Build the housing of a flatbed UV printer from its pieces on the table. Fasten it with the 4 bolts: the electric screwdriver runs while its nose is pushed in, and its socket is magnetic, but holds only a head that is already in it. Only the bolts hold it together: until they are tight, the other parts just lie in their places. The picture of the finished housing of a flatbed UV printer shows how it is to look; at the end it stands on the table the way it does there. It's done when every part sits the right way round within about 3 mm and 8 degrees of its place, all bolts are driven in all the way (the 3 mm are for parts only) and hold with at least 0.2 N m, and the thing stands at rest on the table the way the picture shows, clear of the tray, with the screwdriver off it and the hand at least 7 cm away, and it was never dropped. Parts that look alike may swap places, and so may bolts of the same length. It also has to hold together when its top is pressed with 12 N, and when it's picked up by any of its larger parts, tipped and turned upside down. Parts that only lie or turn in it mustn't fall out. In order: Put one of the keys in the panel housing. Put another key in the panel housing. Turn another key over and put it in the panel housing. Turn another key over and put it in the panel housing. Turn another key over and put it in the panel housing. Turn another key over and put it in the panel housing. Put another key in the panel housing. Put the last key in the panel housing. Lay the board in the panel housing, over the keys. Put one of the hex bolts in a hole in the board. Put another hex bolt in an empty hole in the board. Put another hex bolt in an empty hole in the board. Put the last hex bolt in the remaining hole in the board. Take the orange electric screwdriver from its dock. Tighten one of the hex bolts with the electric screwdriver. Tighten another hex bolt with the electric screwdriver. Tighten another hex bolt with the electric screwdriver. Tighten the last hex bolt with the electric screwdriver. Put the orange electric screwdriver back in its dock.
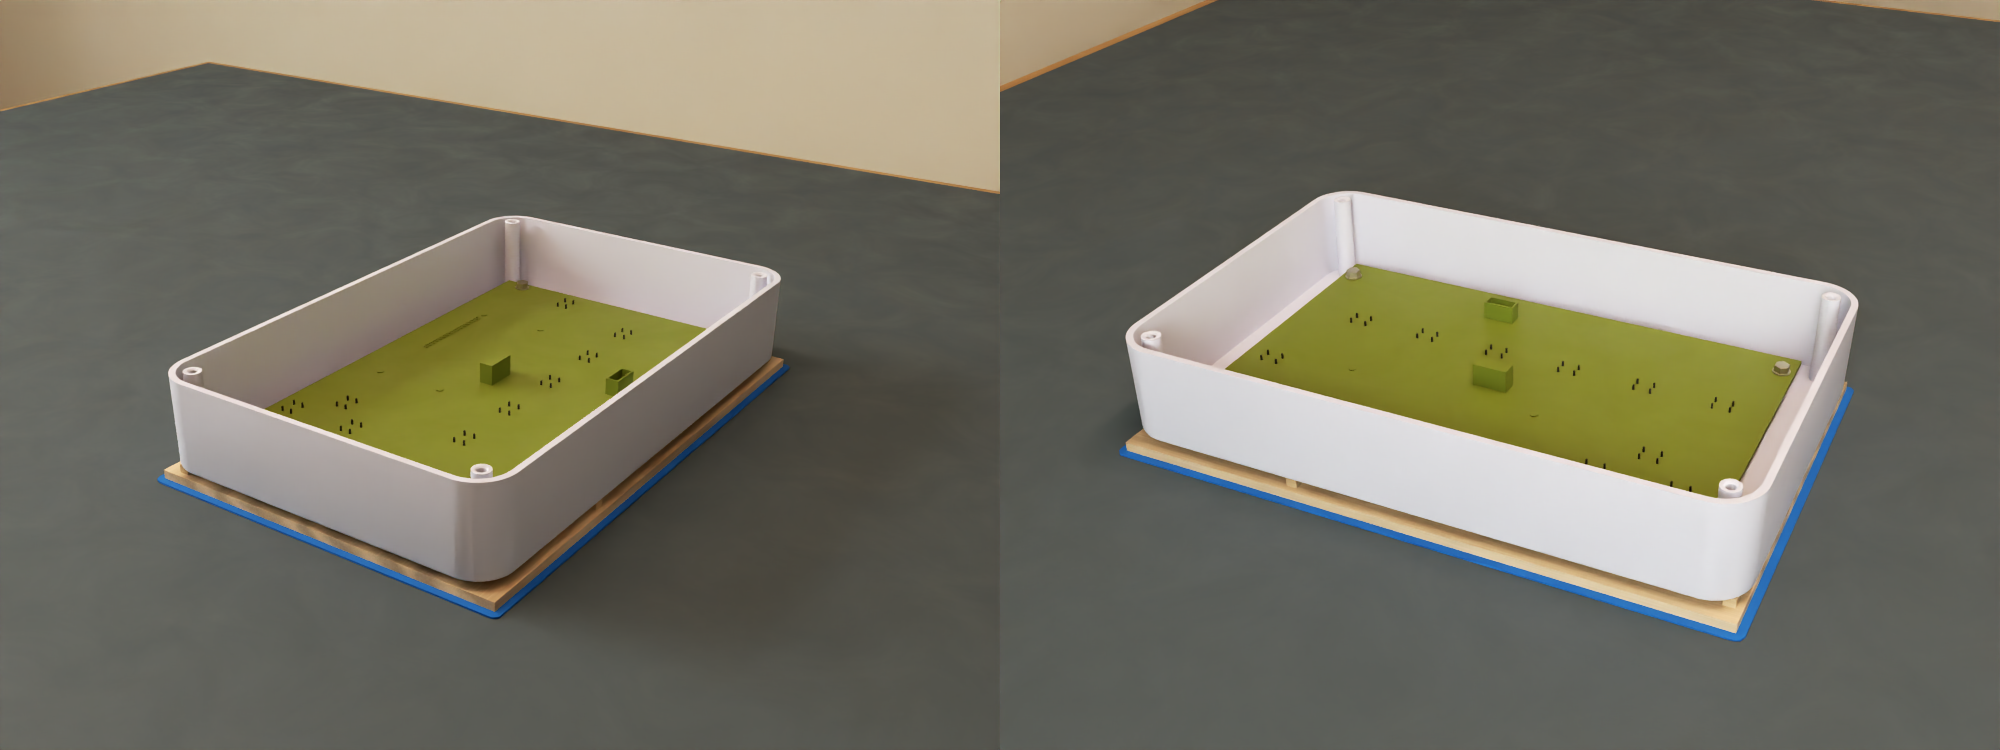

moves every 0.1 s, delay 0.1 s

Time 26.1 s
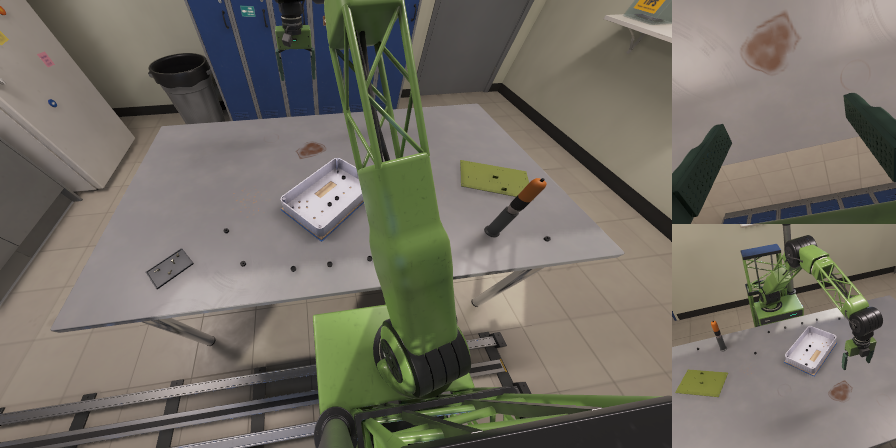C554 R466589486500600498401499485104e504502380 E492554

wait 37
R500498500
R500492500e500492500
R500484500e500483500
R500477500e500476500
R500474500e500473500
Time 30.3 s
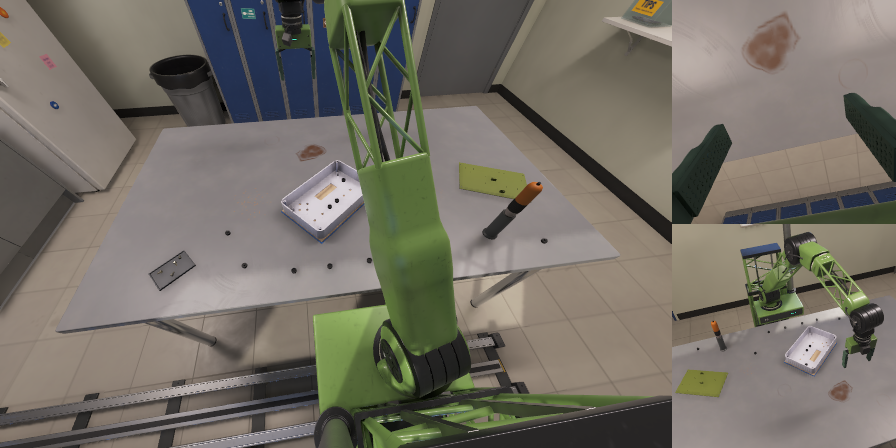C554 R466588486500600498401499485104e504503380 E492554

R500472500e500471500
R500474500e500471501
R500479500e499475501
R500487500e499482502
hold
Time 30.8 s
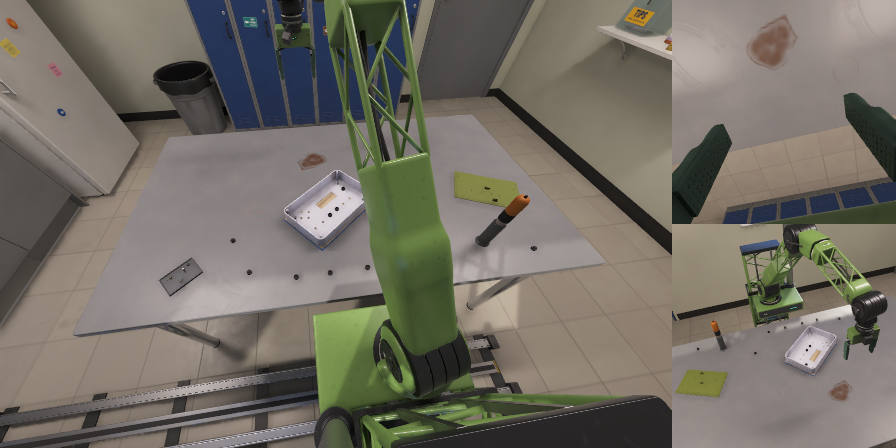C554 R466588486500600498401499485104e504503380 E492554

hold
hold
R500498500
hold
hold
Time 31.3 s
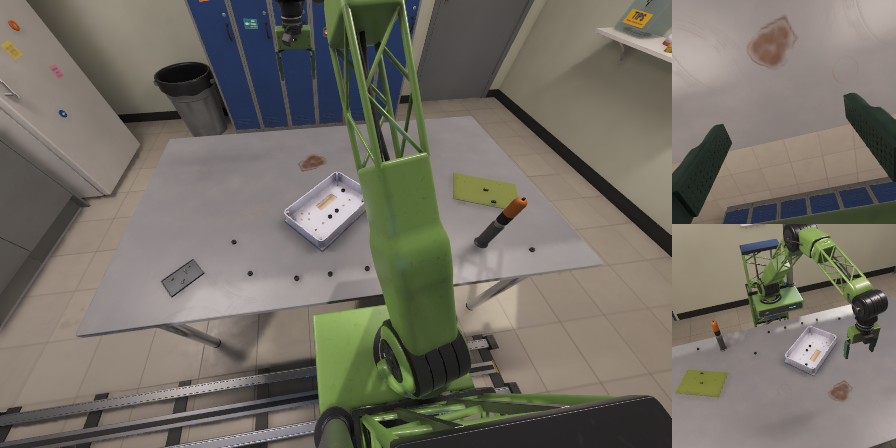C554 R466589486500600498401499485104e504502380 E492554

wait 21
E494499
E475495
E446489
E414483
E384477
E361473
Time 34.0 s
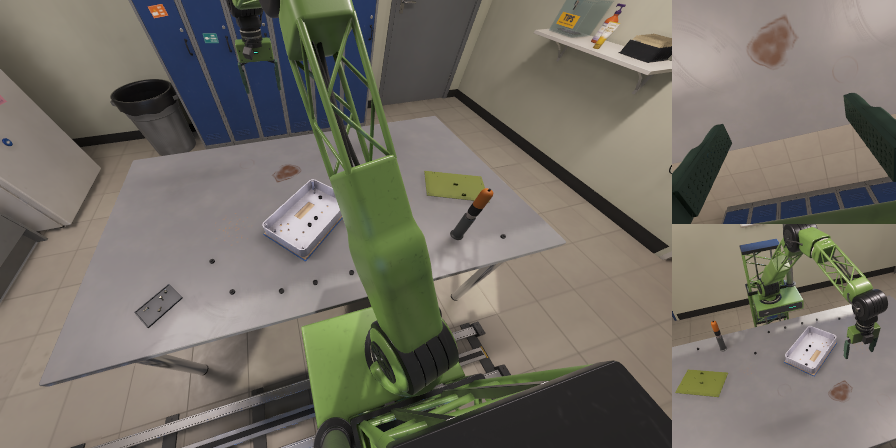C552 R434589479500600498404499473104e485502379 E485553

E346470
E341469
E345470
E359473
E382477
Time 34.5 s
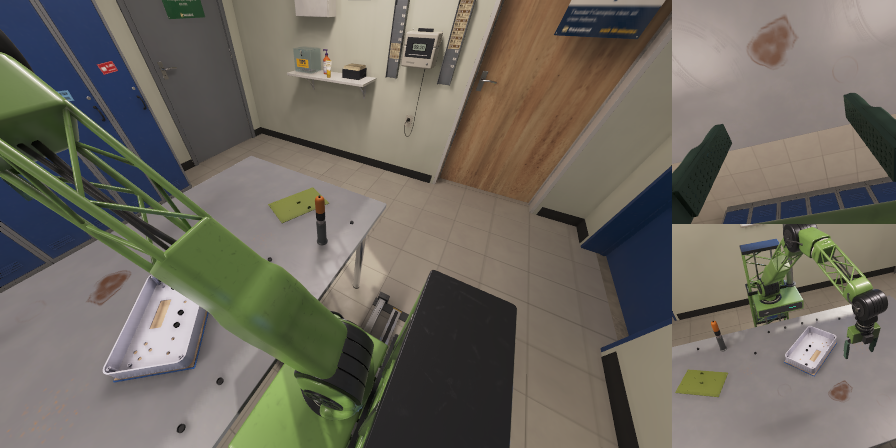C543 R272592344501600499456499410104e380506316 E437543

E412483
E447489
hold
hold
hold
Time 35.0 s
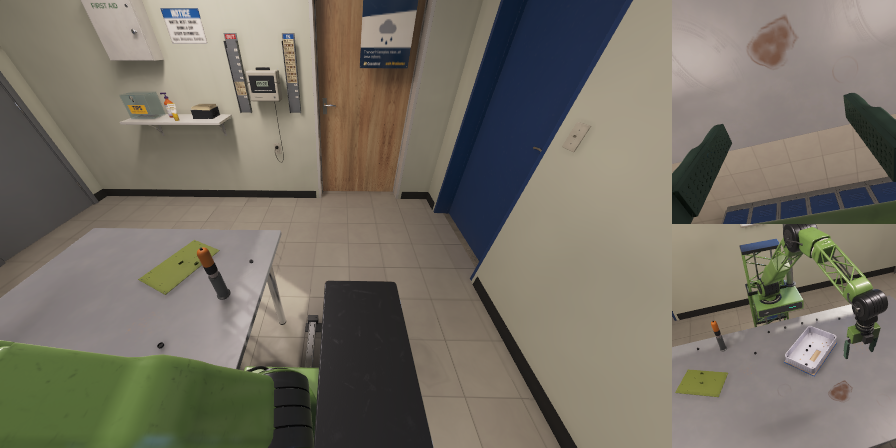C538 R244594230502600499500499400104e354508252 E411538

hold
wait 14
E504501
E520502
E546505
E578507
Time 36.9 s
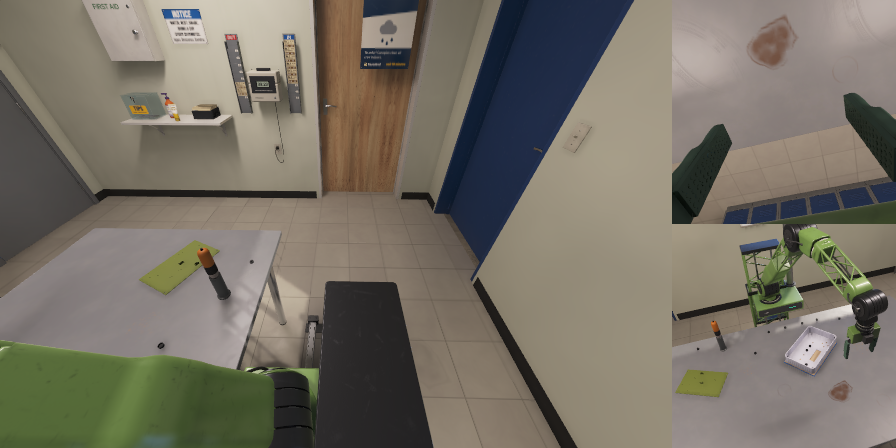C538 R245594237502600499497499400104e355507257 E412538

E609510
E635512
E652514
E661515
E660515
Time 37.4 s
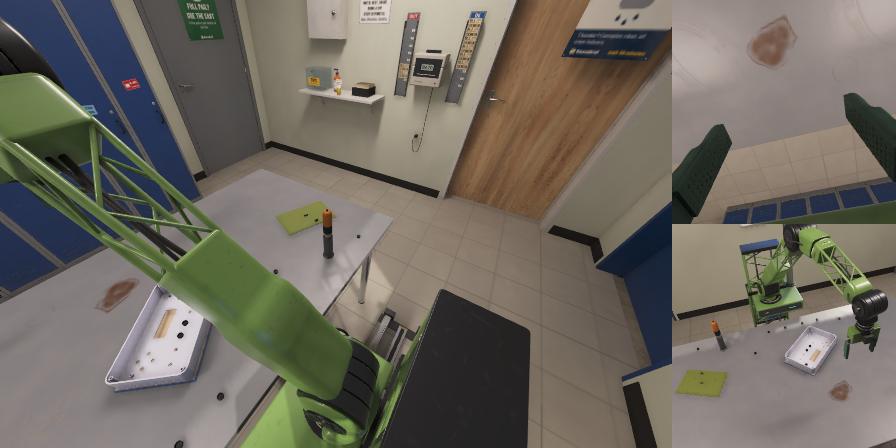C541 R300593388501600498439499421104e401506338 E449542

E650514
E632513
E606510
E574507
hold
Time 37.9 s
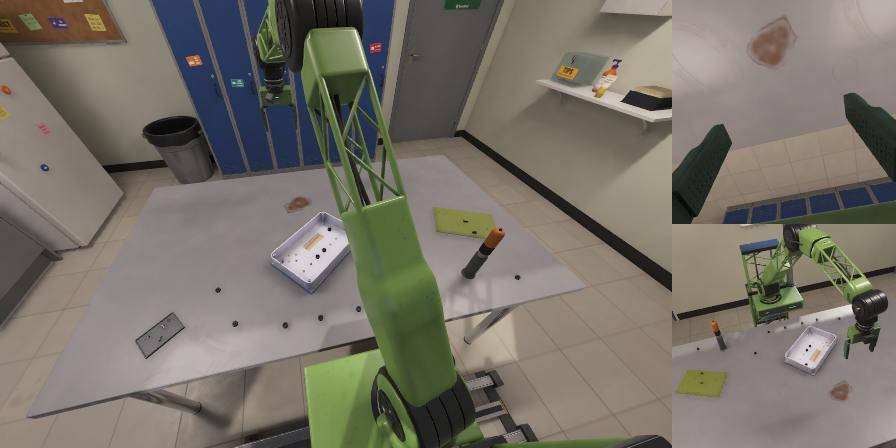C545 R458592482500600498402499482104e499505378 E490545

hold
hold
hold
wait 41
R500502499
R500505497
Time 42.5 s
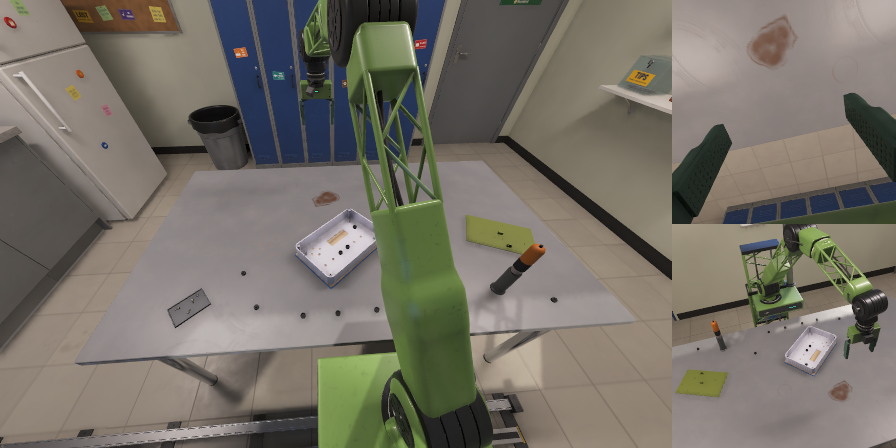C545 R483591485500600498400499492104e514505377 E496546

R501515491500498500500
R501526483500497500500
R502536478500496500500
R502541475500495500500
R502544474500495500500
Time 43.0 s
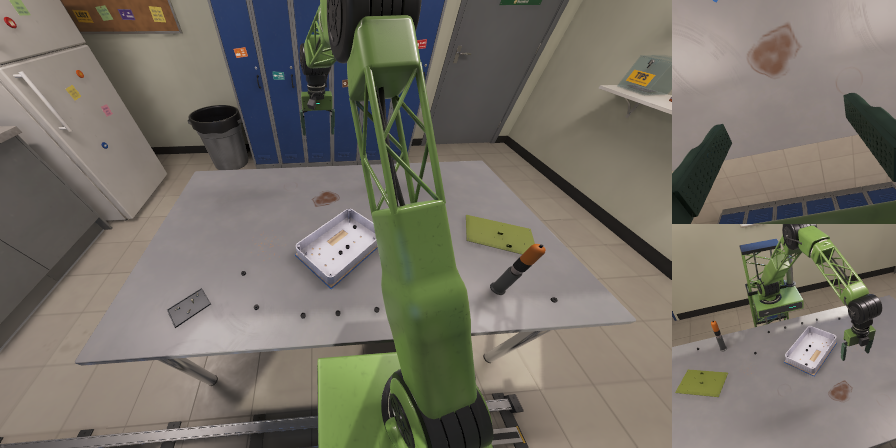C545 R483602479500600498401499488104e514502374 E496546

R501544473500495500500
R501545472500495500500
R502546472500495500500
R503546472500496500500
R503545473500495500500
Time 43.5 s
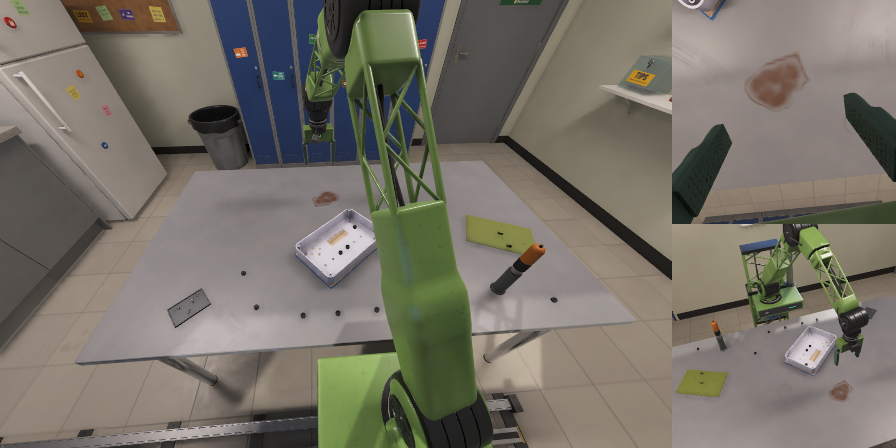C545 R484626464500600499402499479104e513500372 E496546

R502544473500495500500
R502544472499495500500
R502542474499496500500
R502539478500496500500
R501528483500497500500
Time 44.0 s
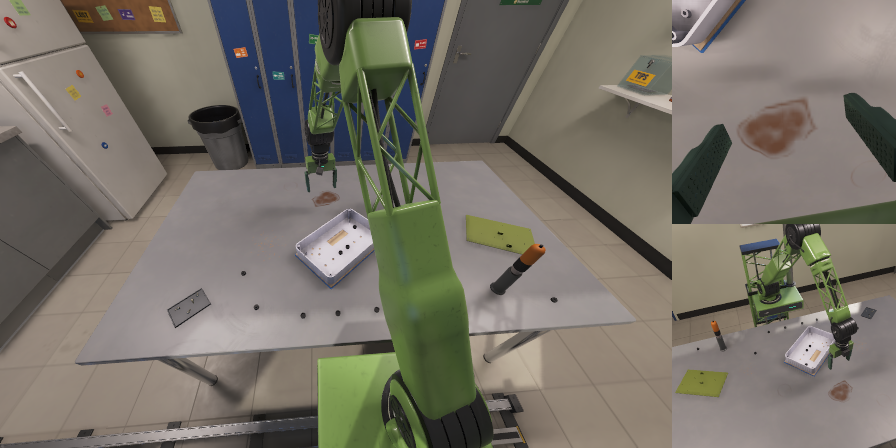C545 R485650450500600498404499471104e510503375 E496546

R500517489500498500500
R500507495
hold
hold
hold
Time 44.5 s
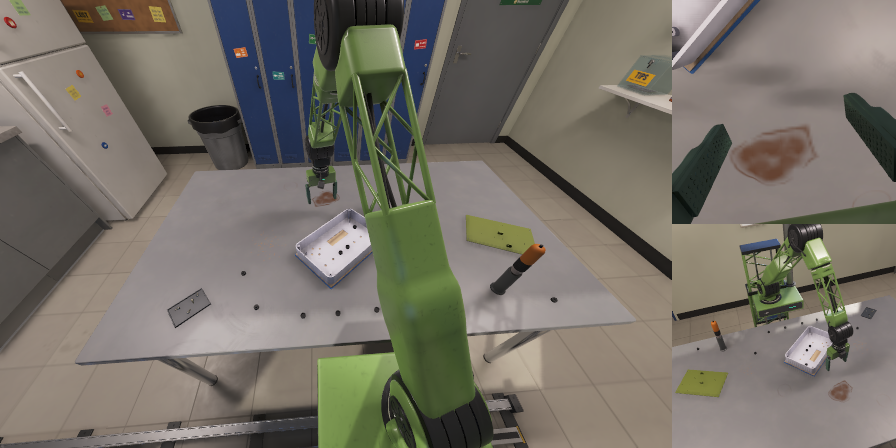C545 R486658445500600498405500468104e508506377 E496546

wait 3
B500498502
B500493508
B500486517
B500478526
B499469534
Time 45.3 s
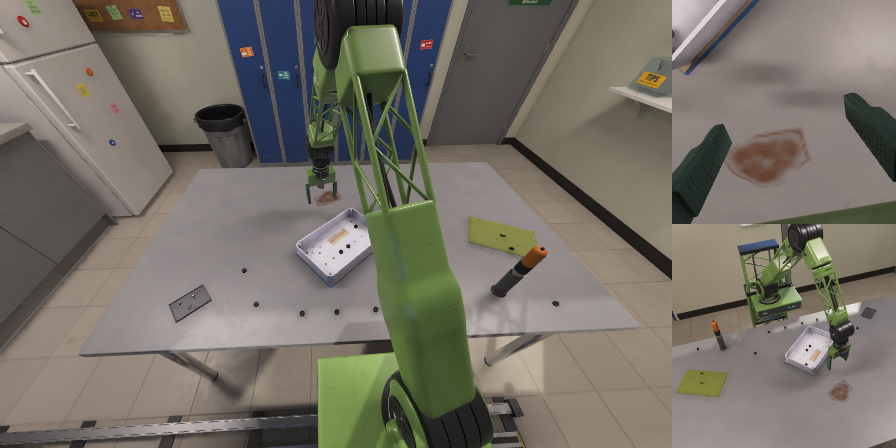C545 R486658445500600498405500468104e509506377 E496546

B498462542
B497455550
R500501500 B495449557
B492443563
B488439567
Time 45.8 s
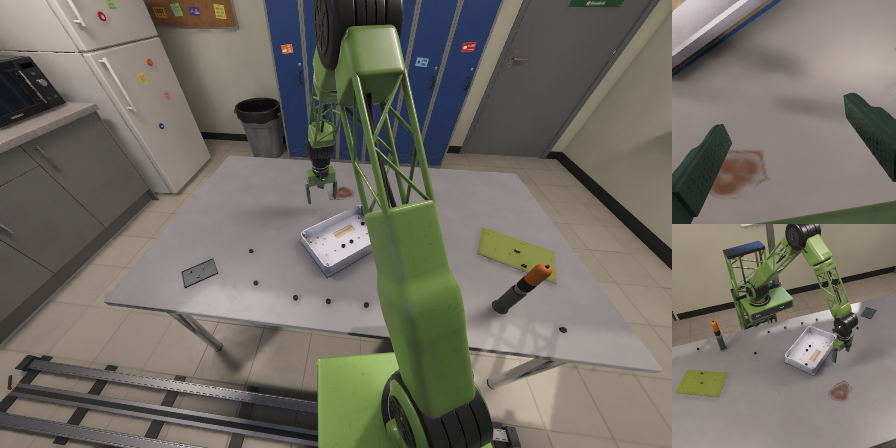C545 R486659445500600498405500468104e508506378 E496546

B484435570
B481433573
B476433575
B472434576
B469436575
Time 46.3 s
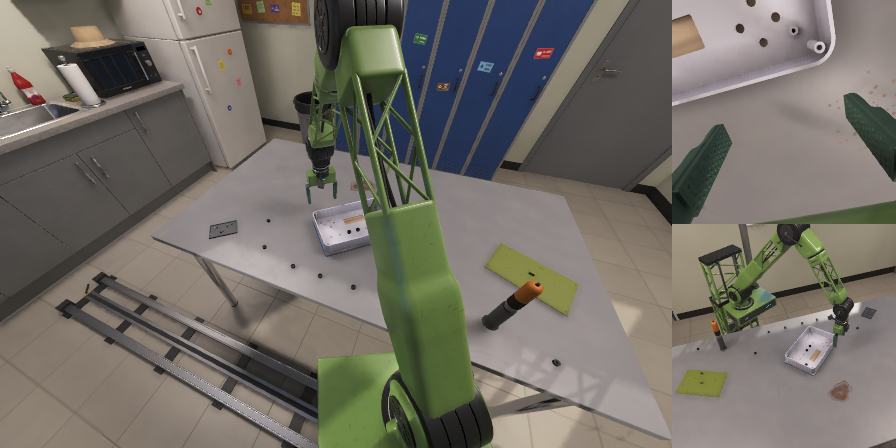C545 R486659445500600498405500468104e509506380 E496546

B466439573
B465444570
B464449566
B465456561
B467462556
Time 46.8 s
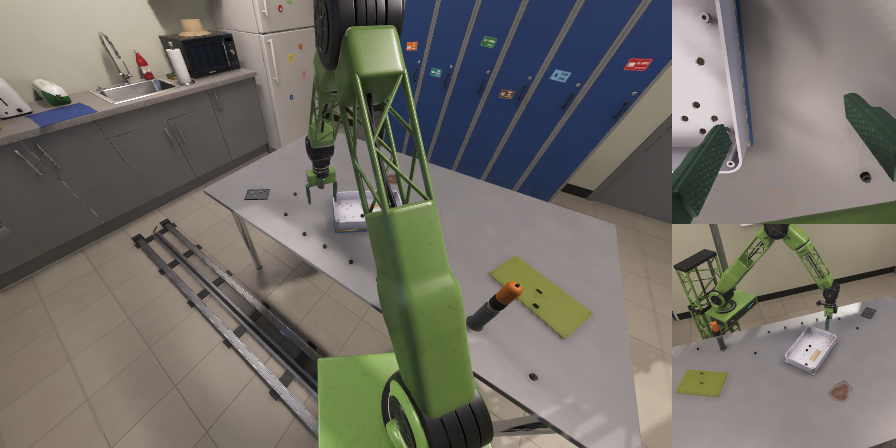C545 R486659445500600498405500468104e509506380 E496546

B470468549
B473474541
B478481533
B484486525
B490491516
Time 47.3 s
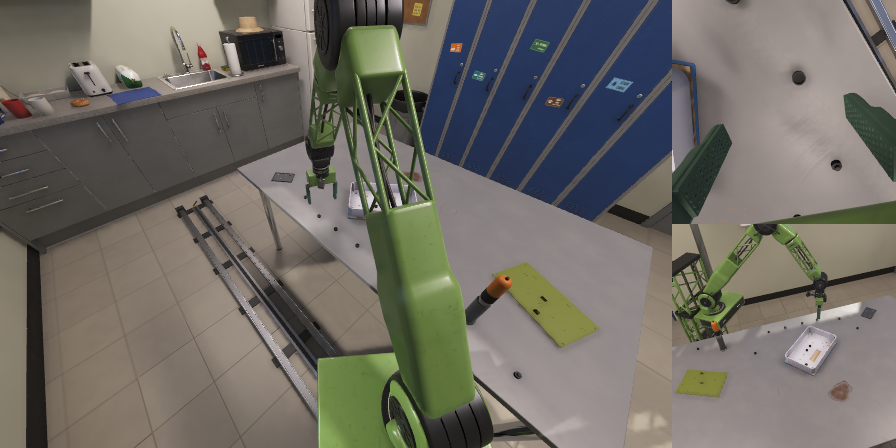C545 R486658445500600499405500468104e509506378 E496546

B495497507
hold
hold
hold
hold
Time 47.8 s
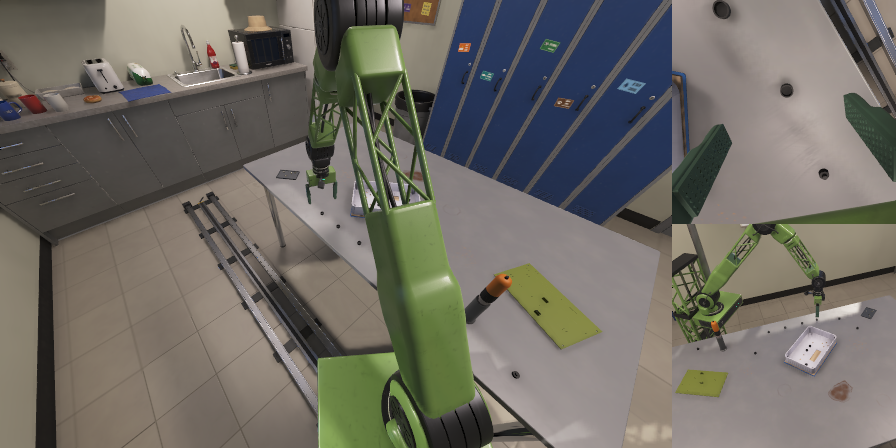C545 R486659445500600498405500468104e508506377 E496546

hold
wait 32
R500504500
R499518500500499500500
R497532499500499500460
R496536498500499500460
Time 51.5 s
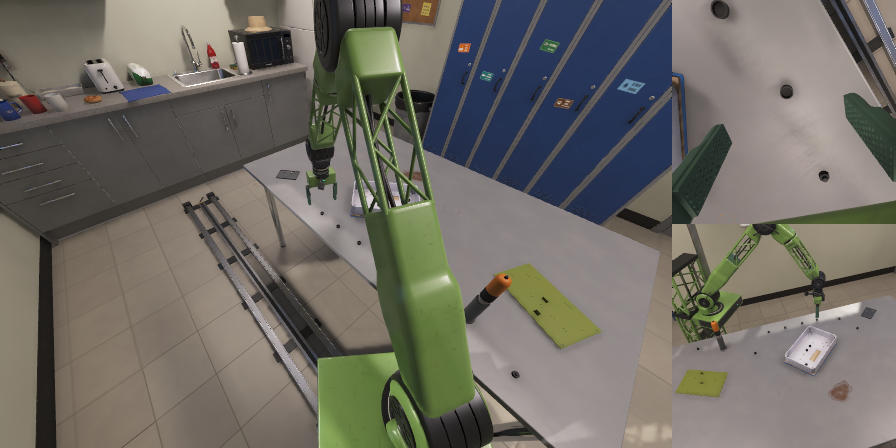C545 R486662445500600498406500467104e508507379 E496546

R497528498501499500460
R499515499501499500460
R500505499500500500460
R500500499500500500469
R500500500
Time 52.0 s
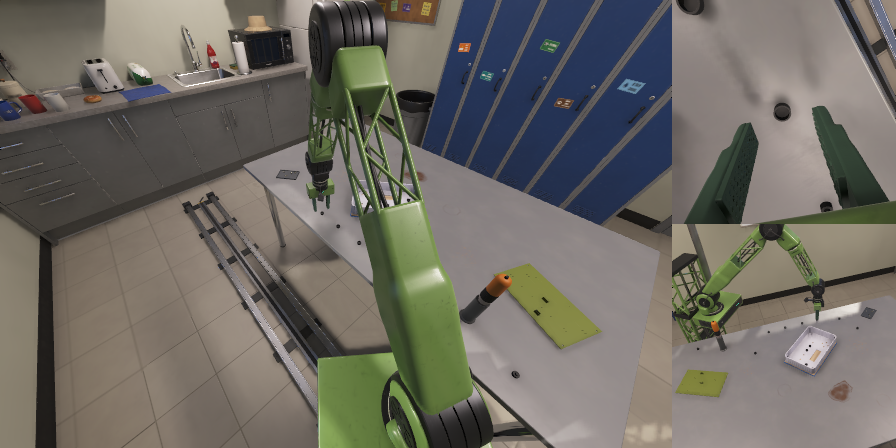C545 R485673444500600499406500466042e505514384 E496546

hold
hold
hold
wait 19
R500502500
R500506500
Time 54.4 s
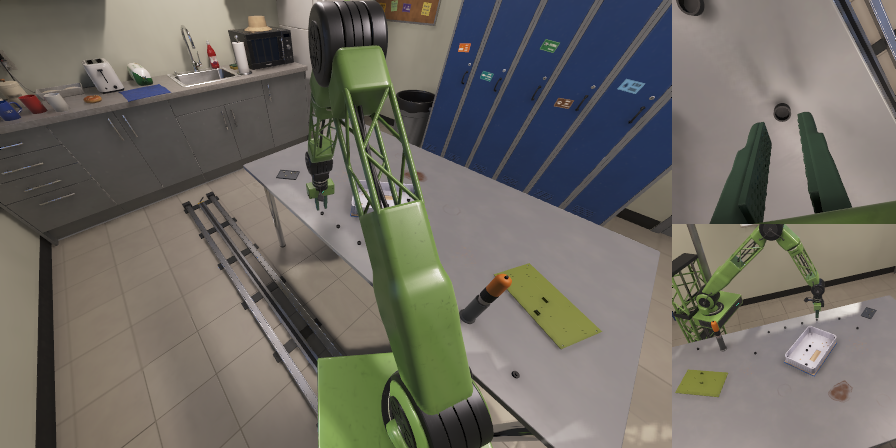C545 R485673444500600499406500466025e505514384 E496546

R501510500
R502514500
R502513501
R501510501
R500507500
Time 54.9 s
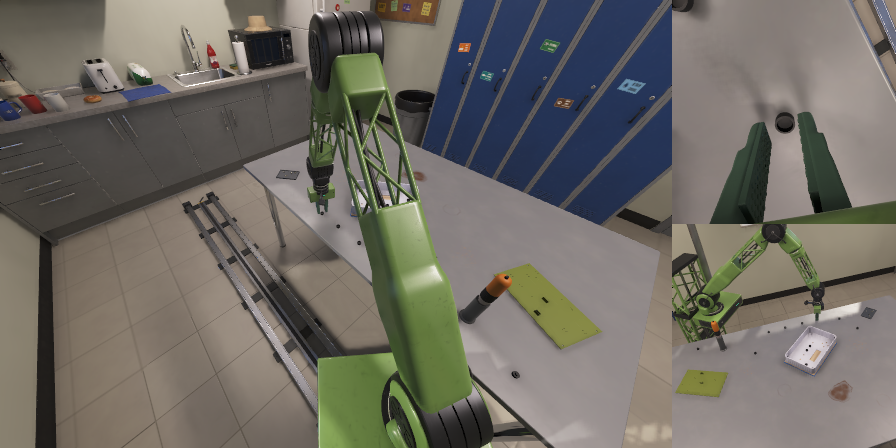C545 R485679444500600499406500466025e504517387 E496546

R500507499
R500506500
R500504500
R500502500
hold
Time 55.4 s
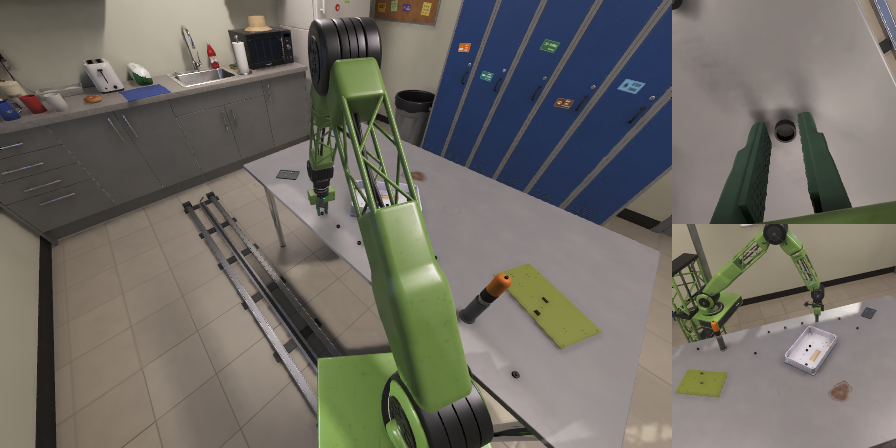C545 R485682444500600499406500466025e504520389 E496546

R500500500500500499483
hold
hold
hold
hold
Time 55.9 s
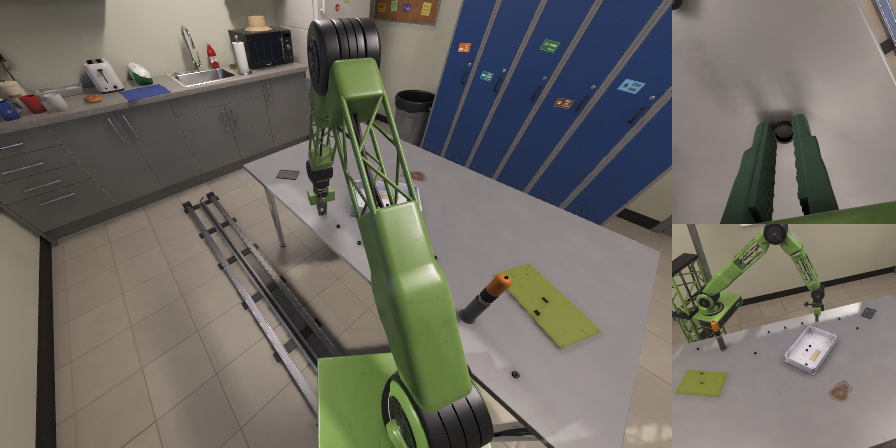C545 R485682444501600499406501466016e503520389 E496546

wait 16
R501497501
R503490503500501501500
R510485509501502501500
R520485518502503501500
R527486525503504501500
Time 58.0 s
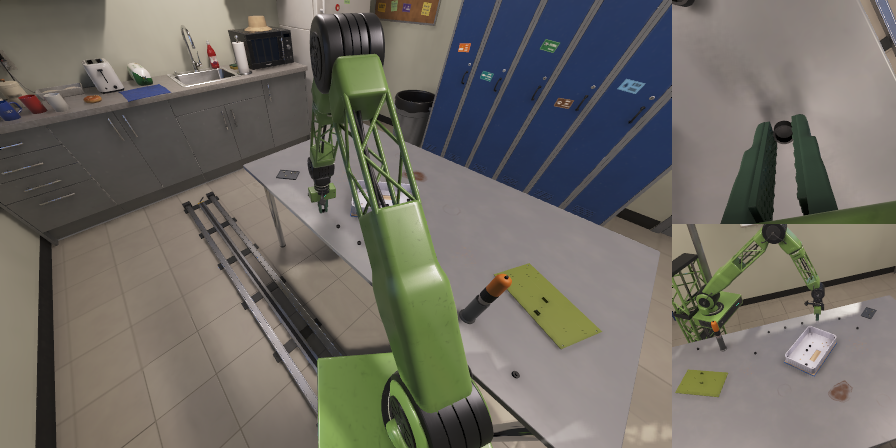C545 R487679446500600500406500467015e506518388 E496546

R532484530504506501500
R536482531505507501500
R539482530505507501500
R540482529505506501500
R541482527505506501500
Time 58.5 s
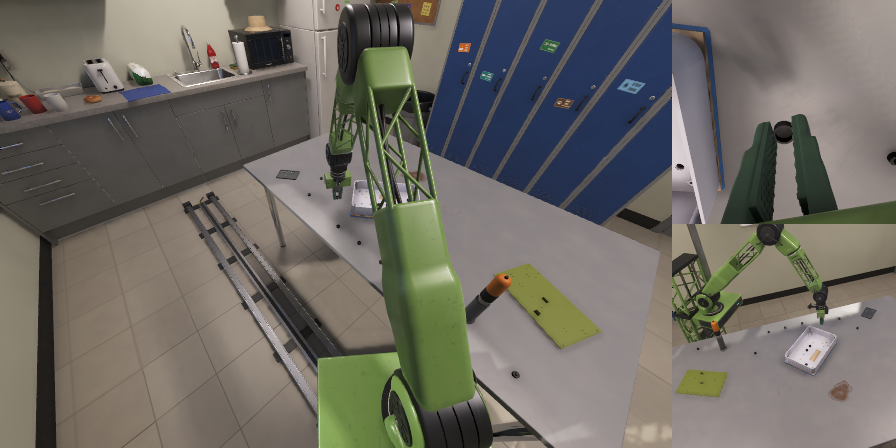C545 R504670461499600506403500477015e520515389 E496546

R542485526505506501500
R543489526505506501500
R541501524505506500500
R537517521504505500500
R527529515503504500500
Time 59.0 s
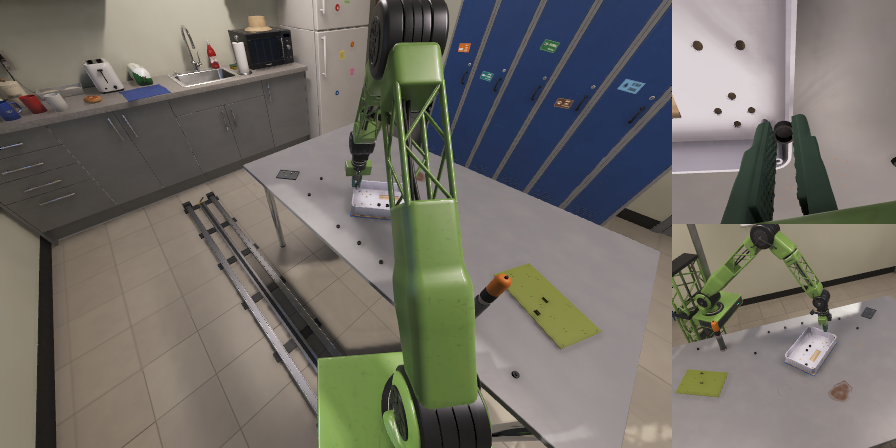C545 R526664475498599515401500488015e534514390 E496546

R516531508
R506523502501501500500
R502514501
R500508500
hold
